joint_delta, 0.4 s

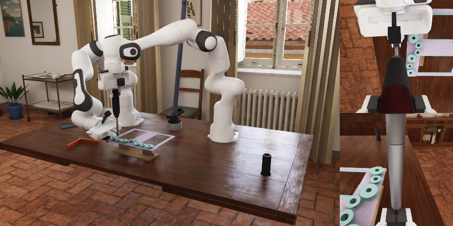R joints -27 46 47 117 77 47 31, 590 -41 139, 0 98 -21, 100 0 0, 2. L joints 18 20 22 90 -8 71 -52, 590 -29 353, 0 0 -100, -100 5 0, 37. Camera 1797 917 669, -85 -45 -27, -46 89 -1

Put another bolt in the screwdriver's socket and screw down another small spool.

R500500500501500501500498 L519497478500505498676490
